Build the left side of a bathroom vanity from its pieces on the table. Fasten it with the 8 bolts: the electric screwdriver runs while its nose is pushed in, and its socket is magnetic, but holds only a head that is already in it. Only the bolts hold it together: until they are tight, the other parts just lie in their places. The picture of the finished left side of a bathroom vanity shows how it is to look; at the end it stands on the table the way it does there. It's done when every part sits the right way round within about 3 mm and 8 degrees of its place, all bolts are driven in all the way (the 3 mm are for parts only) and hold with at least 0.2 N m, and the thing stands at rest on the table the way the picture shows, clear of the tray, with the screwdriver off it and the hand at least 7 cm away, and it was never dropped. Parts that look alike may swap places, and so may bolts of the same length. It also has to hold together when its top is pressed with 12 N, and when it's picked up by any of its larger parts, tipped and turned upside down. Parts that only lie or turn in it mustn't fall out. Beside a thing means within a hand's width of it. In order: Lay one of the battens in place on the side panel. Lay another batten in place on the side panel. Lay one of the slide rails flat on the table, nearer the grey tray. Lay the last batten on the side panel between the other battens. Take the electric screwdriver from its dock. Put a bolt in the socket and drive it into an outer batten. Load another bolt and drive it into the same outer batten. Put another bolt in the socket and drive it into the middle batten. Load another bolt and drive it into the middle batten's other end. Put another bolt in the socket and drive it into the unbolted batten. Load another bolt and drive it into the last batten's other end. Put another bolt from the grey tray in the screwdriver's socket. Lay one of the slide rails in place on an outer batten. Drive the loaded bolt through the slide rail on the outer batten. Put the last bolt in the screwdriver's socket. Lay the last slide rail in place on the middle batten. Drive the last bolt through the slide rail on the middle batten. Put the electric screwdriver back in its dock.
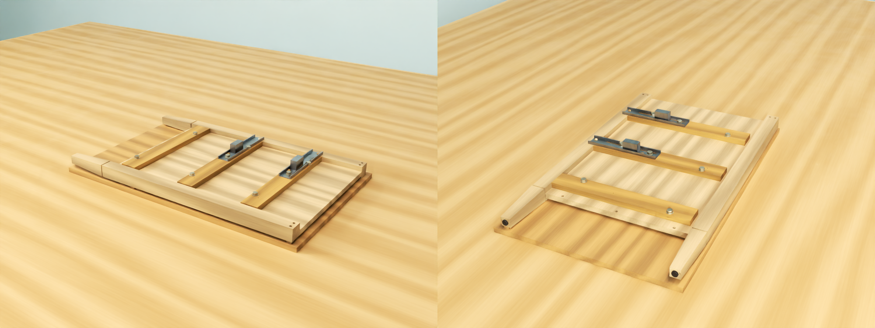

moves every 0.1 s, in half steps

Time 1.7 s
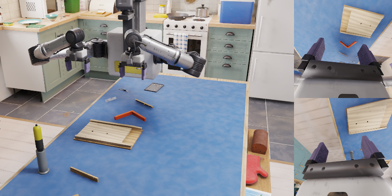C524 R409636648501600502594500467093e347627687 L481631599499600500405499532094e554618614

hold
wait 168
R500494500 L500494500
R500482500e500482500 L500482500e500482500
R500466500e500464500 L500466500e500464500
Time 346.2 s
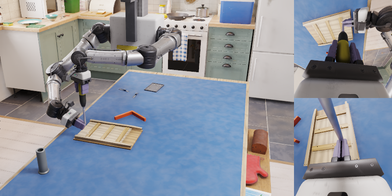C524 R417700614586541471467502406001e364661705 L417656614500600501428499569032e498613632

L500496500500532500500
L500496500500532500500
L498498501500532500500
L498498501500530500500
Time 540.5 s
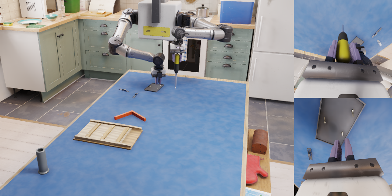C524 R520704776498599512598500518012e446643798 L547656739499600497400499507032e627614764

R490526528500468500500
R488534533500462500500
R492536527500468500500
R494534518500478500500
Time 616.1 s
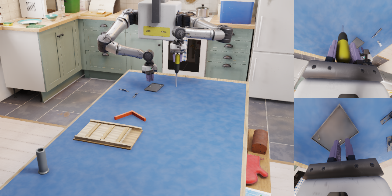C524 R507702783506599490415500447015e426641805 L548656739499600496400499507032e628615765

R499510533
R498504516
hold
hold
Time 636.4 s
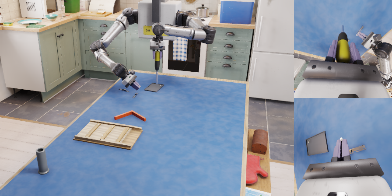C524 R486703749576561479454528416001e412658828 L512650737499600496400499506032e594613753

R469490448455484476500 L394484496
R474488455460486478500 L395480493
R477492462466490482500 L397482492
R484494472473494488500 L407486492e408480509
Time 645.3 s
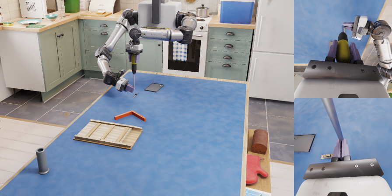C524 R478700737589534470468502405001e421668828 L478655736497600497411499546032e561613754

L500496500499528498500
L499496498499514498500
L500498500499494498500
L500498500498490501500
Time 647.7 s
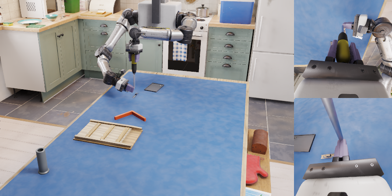C524 R478700737589534470468502405000e421668828 L478655736497600497414499551032e561613754

L500496500499480498500
L500498500500478500500
L500498500500478500500
L502498499500478500500
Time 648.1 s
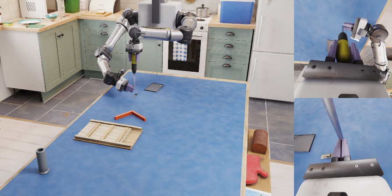C524 R478700737589534470468502405001e421668828 L478655736498600496406499535032e561613754

L500498500500480500500
hold
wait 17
R500502500500500500515
R500502500500500500508
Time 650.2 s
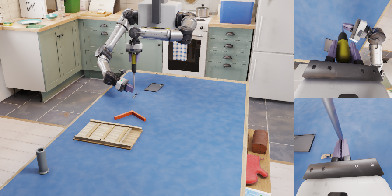C524 R478700737589534470468502405001e421668828 L478655736498600496404499529032e560614754

hold
hold
hold
hold
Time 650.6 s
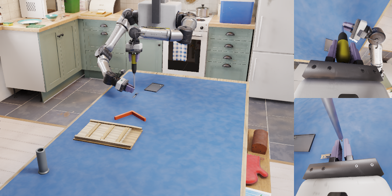C524 R478701737589534470468502405009e421668828 L478655736498600496404499529032e560614754

R497500499499500503500 L502494499
R488504503498498505500 L506482499
R484506509492496512535 L523478499
R492506512484490524500 L557488502e559492490
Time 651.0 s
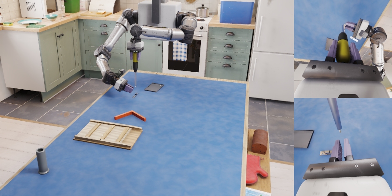C524 R476702738587539471470495405009e419667829 L482652736498600496404499529032e563613754

R505504511478484535500 L587500504
R511500511475478543500 L603504506
R506500513474474546500 L605506507
R504498514476472545500 L605506507
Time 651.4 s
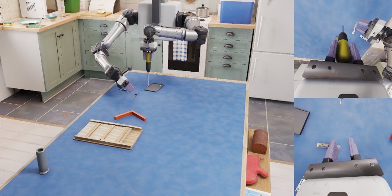C524 R478702741576561476493471405036e414661827 L504653737497600495404499529032e584614752

R506500513480470544500 L607508506e605502512
R506498513481468543500e492462477 L609508505
R506498513483466542500 L609506505
R506496513485464541500 L607506506
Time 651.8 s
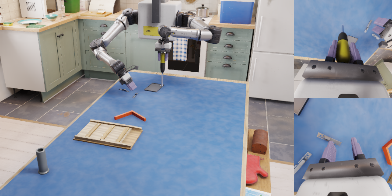C524 R479702744558580482527461412044e412653823 L527655738498600495404499529032e607614756

R506500515487462540500 L601508507
R506498515489460540500 L589504505
R504498514491458539500 L571502502
R504496514495458539500 L549500503
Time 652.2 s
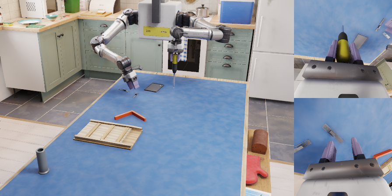C524 R481702747539591489559466427044e414646816 L544656739498600496404499529032e625615764

R504496514499458538500 L529500503
R504496514501456537500 L513500501
R503496512502458534500
R503496512504462529500
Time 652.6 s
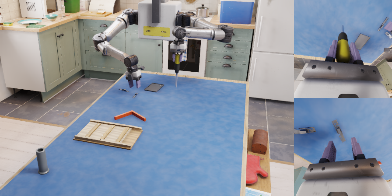C524 R481701751512599498588488454044e419639809 L548656740498600496404499529032e628615766

R502496510506470524500
R502496506504480515500
R501498502502488510500
hold
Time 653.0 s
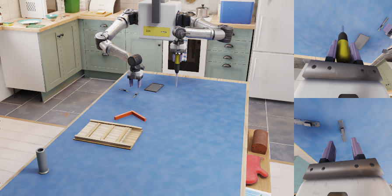C524 R482700752501600501594499466044e423636805 L548656740498600496404499529032e628615766

hold
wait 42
R500502500500500500475
R502510504
R503522507
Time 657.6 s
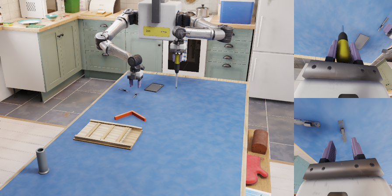C524 R482701752501600501594500466044e423637805 L548656740498600496404499529032e628615766

R507538510
R507548510502498499500
R504546509
R502536504500500500500
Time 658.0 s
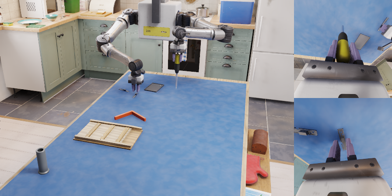C524 R483710755501600503594500467019e425642806 L548656740498600496404499529032e628615765

R500528500
R502522499
R500514500
hold
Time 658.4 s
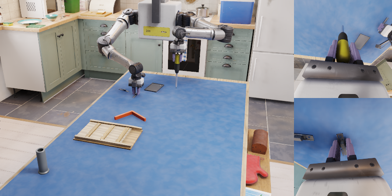C524 R483715755501600502594500467019e426644807 L548656740498600496404499529032e628615765

hold
hold
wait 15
R502500499500500500480
hold
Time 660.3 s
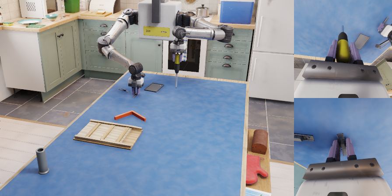C524 R483715755501600502594500467019e426644807 L548656740498600496404499529032e628615766

hold
hold
hold
hold
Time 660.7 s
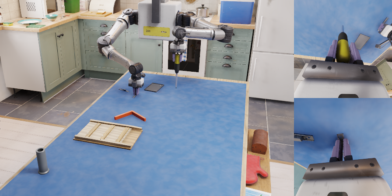C524 R483715755501600502594500467007e426644807 L548656740498600496404499529032e628615765

R500496500
R500484500
R497468497
R485452489
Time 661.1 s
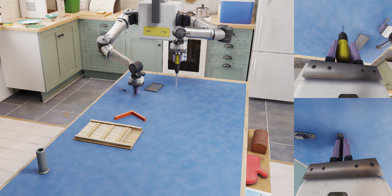C524 R483713755501600502594500467006e425642807 L548656740498600496404499529032e628615766

R467446479
R450448469
R440454462
R445462463
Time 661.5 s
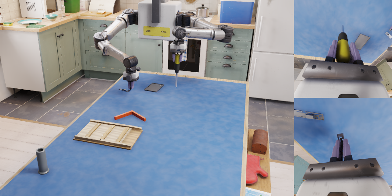C524 R473701749501600502594500467006e420635807 L548656740498600496404499529032e628615766

R454470468499502498500
R468480477
R478488485500500500500
hold
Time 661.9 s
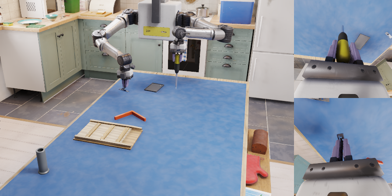C524 R465696743502600502594499466006e418632807 L548656740498600496404499529032e628615766

R499498498
hold
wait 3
B504500500
B511500500
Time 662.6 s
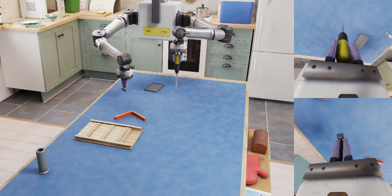C524 R465696743502600502594499466006e418632806 L548656740498600496404499529032e628615765

B519501500
B527501500
B535500500
B542499500
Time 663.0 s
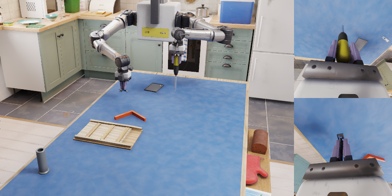C524 R462696733502600502594499466006e415632796 L545656729498600496404499529032e625615754

L498496496 B549500500
B554501500
B559500500
B563500500
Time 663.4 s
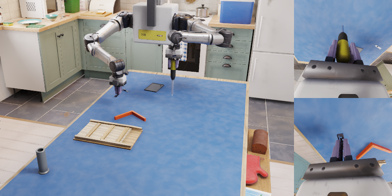C524 R456696713502600502594499466006e407632774 L539656710498600496404499529032e618615732

B567500500
B569500500
B570500500
B570500500
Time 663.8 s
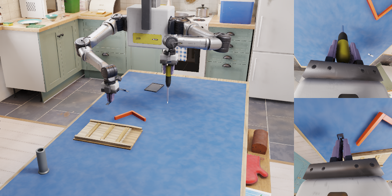C524 R445696681502600502594499466006e398632745 L528656678498600496404499529032e608615704

B569501500
B568500500
B566500500
B562500500
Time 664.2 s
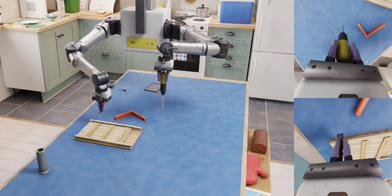C524 R437696656502600502594499466006e389632716 L520656653498600496404499529032e599615675

B557500500
B552501500
B546500500
B539499500
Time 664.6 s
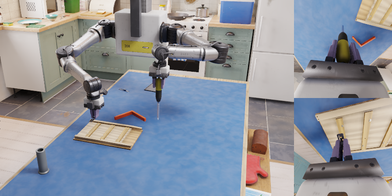C524 R429696630502600502594499466006e382632694 L512656627498600496404499529032e592615653

B532500500
B525501500
B517500500
B508500500
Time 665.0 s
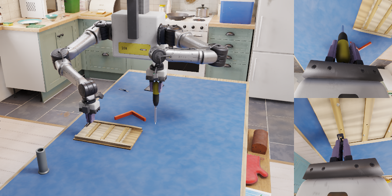C524 R426696620502600502594499466006e378632684 L508656616498600496404499529032e588615642

hold
hold
hold
hold
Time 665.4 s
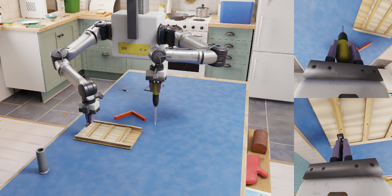C524 R425696620502600502594499466006e378632683 L508656616498600496404499529032e588615642

hold
hold
hold
hold
hold
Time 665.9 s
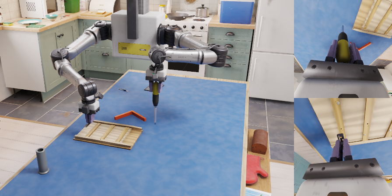C524 R425696619502600502594499466006e378632683 L508656616498600496404499529032e588615642

hold
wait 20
R499504498
R499516498
R499528498
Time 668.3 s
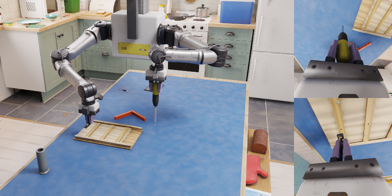C524 R425698619502600502594499466006e379633683 L508656616498600496404499529032e588615642

R499540498501498502500
R499542498
R499534498
R499520498
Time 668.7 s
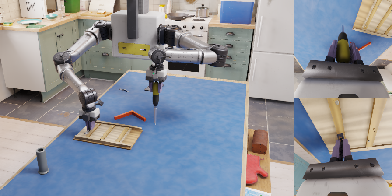C524 R425706619501600503594500467006e381637683 L508656616498600496404499529032e588615642

hold
hold
hold
hold
R500500500
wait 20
R499506498
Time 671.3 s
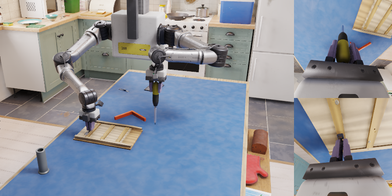C524 R425707619501600503594500467006e382637683 L508656616498600496404499529032e588615642

R499512498
R500514500
R500510500
R500508500
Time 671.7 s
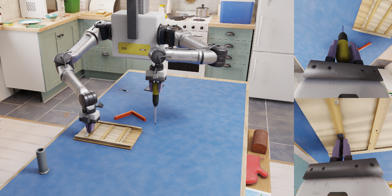C524 R425709619501600503594500467006e382639683 L508656616498600496404499529032e588615642

R499506498
R500504500
R500502500
R500504500
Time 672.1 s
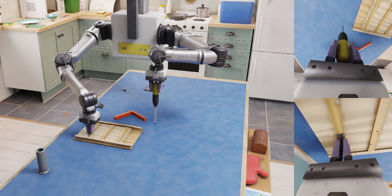C524 R425710619501600502594500467006e383639683 L508656616498600496404499529032e588615642

R500504500
R500504500500500500500
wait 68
R500504500500500500515
R500504500500500500513
hold
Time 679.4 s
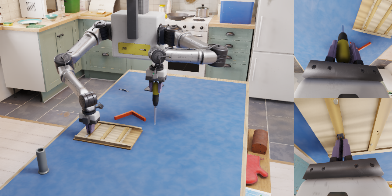C524 R425710619501600502594500467009e383639683 L508656616498600496404499529032e588615642

hold
hold
hold
R500494500 L494498501
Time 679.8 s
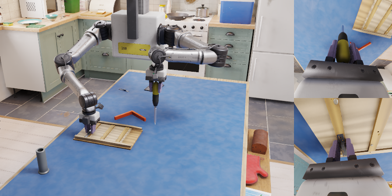C524 R425711619501600502594500467019e383640683 L508656616498600496404499529032e588615642

R500480500 L483498501
R492466508503498501500 L462500503
R477460523505492502500 L439502504
R458464544510486502493 L418502507
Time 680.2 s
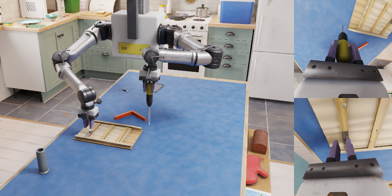C524 R422703622500600505596501471019e379636684 L498656617498600496404499529032e581615638

R440478563514480503500 L406502510
R432490575516478502500 L402502509
R431494577517476504500 L403502507e408500472
R429494578519476503500 L403502507
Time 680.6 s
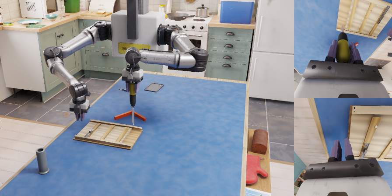C524 R409701636497599514599506486012e365632693 L479657618498600496404499529032e562617631

R431494577520476500500 L403500507
R434494574518478501500 L401502508
R445496565515480500500 L403504507
R459496550513486499500 L405502506e406496499
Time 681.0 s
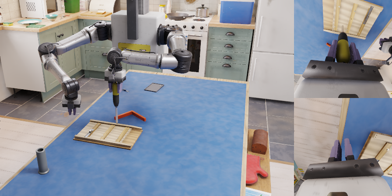C524 R394699654493596527600506505012e355629704 L455658620498600496404499529032e541618629

R471496534509490501500 L405502506
R482498519504494500500 L403500507
L405502506
R498500501 L411504506
